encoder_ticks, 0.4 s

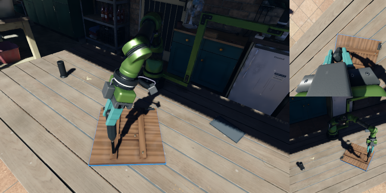R joints -22 41 3 54 -47 88 34, 556 171 232, 31 -20 -93, -53 -85 0, 29. Camera 792 431 593, -67 -40 -62, -57 82 8
1796,2512,2084,2663,1513,3054,2439,29

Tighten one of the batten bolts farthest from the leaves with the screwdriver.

1796,2512,2085,2670,1515,3046,2443,0
